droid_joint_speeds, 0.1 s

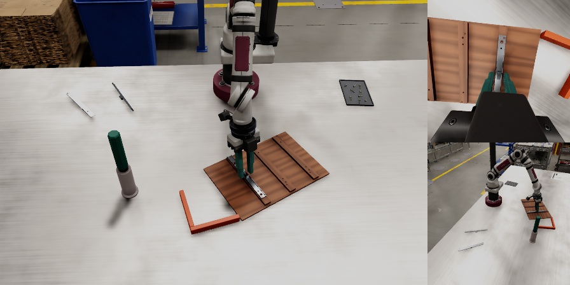R joints 4 41 107 7 27 -53, 430 -6 796, 15 9 -98, 49 -87 0, 22. Camera 1082 -115 1591, -70 2 -72, 3 100 0

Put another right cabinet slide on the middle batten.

[0.08, -0.23, -0.04, -0.26, 0.36, 0.01, 0.73]
